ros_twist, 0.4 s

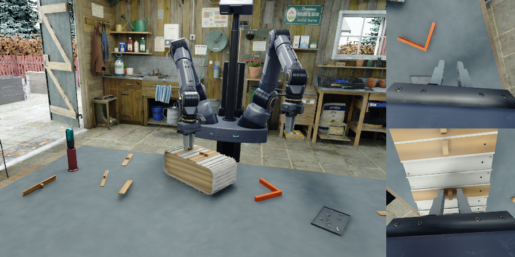R 491 -135 139, 1 0 -100, 85 -52 1, 24. L 452 299 253, -1 0 -100, -85 53 0, 24. Base. Camera 1640 137 567, -94 -21 -28, -22 97 3

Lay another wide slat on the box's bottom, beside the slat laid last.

right_twist: {linear: {x: -0.002, y: 0.000, z: 0.023}, angular: {x: 0.00, y: 0.00, z: 0.00}}
right_gripper: {position: 0.024}
left_twist: {linear: {x: 0.000, y: 0.000, z: 0.000}, angular: {x: 0.00, y: 0.00, z: 0.00}}
left_gripper: {position: 0.024}
cmd_vel: {linear: {x: 0.000, y: 0.000}, angular: {z: 0.000}}
